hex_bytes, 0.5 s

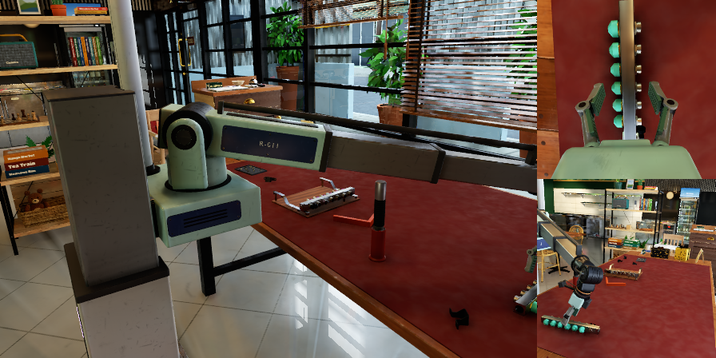R 643 544 849, -34 90 -26, -60 1 80, 70. Base. Camera 593, -1 31 95, 100 4 0

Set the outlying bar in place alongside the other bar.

7798048F1800800800455800800800
